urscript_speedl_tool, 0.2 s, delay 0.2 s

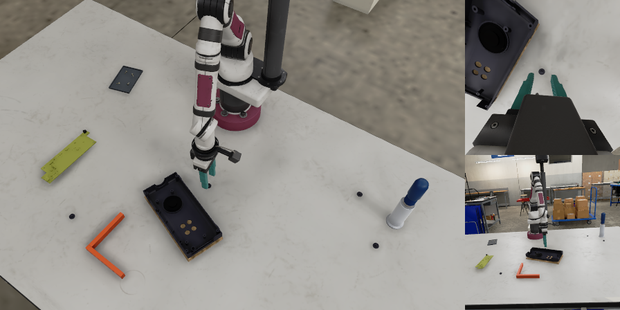R -69 1042 629, 0 100 1, 41 -1 91, 36. Camera 1086, 0 83 56, 100 0 0

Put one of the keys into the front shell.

speedl(in_tool([0.001, -0.003, 0.056, 0.00, 0.00, 0.00]), a=5)
rq_move(220)
